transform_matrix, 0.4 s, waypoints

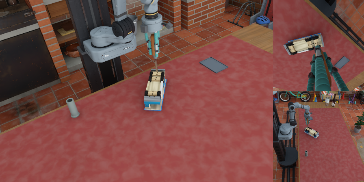R 408 166 212, 0 0 -100, -98 18 0, 32. Base. Camera 1429 -386 906, -72 29 -63, 46 88 -13
matrix: -0.179 -0.984 0.005 0.408 -0.984 0.179 -0.002 0.166 0.001 -0.005 -1.000 0.212; gripper: 0.032
base: 0.000 0.000 0.000

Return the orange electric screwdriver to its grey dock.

matrix: -0.432 -0.902 0.001 0.450 -0.902 0.432 -0.005 0.035 0.004 -0.003 -1.000 0.273; gripper: 0.000
